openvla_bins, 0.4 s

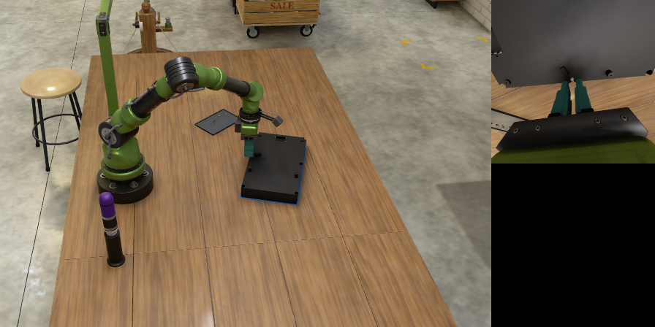R 11 -40 1819, -3 79 61, -9 60 -79, 13. Camera 1902, 3 -79 -61

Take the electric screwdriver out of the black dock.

128 121 123 128 128 128 49
